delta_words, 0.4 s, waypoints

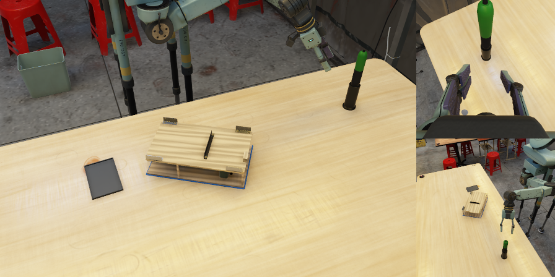R 384 764 1199, 55 83 -7, -16 2 -99, 62. Base. Camera 1713, -2 68 73, 100 3 0

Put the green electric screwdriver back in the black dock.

done
